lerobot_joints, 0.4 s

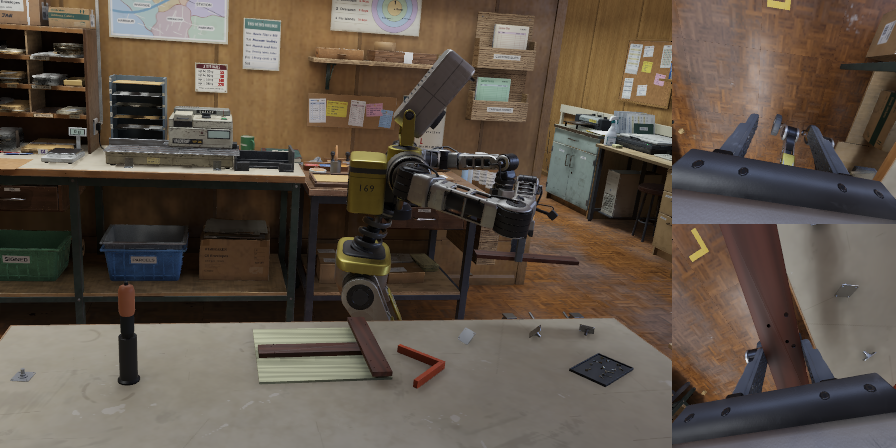R joints 81 40 -80 115 85 -96 74, 388 -128 945, 0 0 -100, 0 -100 0, 48. L joints 71 58 -67 109 -97 99 55, 420 263 943, 0 -1 -100, 10 -99 1, 68. Torso joints 402. Base. Camera -116 -1922 1515, -2 96 -28, 100 4 6
{"right_j1.pos": 81.3, "right_j2.pos": 39.9, "right_j3.pos": -80.3, "right_j4.pos": 114.7, "right_j5.pos": 85.5, "right_j6.pos": -96.4, "right_j7.pos": 73.9, "right_grip.pos": 43, "left_j1.pos": 71.3, "left_j2.pos": 58.1, "left_j3.pos": -67.5, "left_j4.pos": 109.4, "left_j5.pos": -96.9, "left_j6.pos": 99.1, "left_j7.pos": 54.7, "left_grip.pos": 62, "t1.pos": 402.2, "forward.pos": 0.0, "left.pos": 0.0, "turn_left.pos": 0.0}

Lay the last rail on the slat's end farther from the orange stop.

{"right_j1.pos": 81.4, "right_j2.pos": 38.4, "right_j3.pos": -80.3, "right_j4.pos": 113.8, "right_j5.pos": 85.6, "right_j6.pos": -96.6, "right_j7.pos": 73.7, "right_grip.pos": 34, "left_j1.pos": 70.8, "left_j2.pos": 60.0, "left_j3.pos": -67.1, "left_j4.pos": 110.4, "left_j5.pos": -96.6, "left_j6.pos": 98.8, "left_j7.pos": 54.7, "left_grip.pos": 62, "t1.pos": 402.2, "forward.pos": -73.3, "left.pos": -1.6, "turn_left.pos": 2.4}
